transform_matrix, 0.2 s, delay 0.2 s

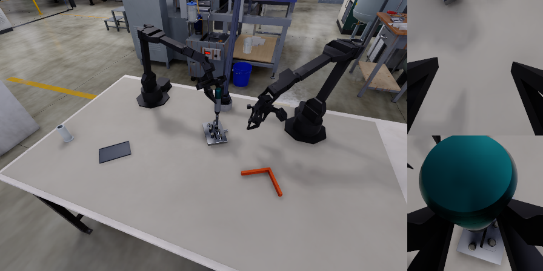R 224 24 200, 44 51 -74, 76 -65 0, 31. L 238 192 113, 1 -32 -95, -100 0 -1, 66. Camera 967 231 738, -66 -25 -71, -34 94 -2
right matrix: 0.479 0.760 0.439 0.224 0.564 -0.649 0.510 0.024 0.673 0.003 -0.740 0.200; gripper: 0.031
left matrix: 0.001 -1.000 0.008 0.238 -0.949 -0.004 -0.316 0.192 0.316 -0.007 -0.949 0.113; gripper: 0.066

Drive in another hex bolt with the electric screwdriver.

right matrix: 0.479 0.761 0.438 0.222 0.566 -0.649 0.509 0.023 0.671 0.004 -0.741 0.195; gripper: 0.026
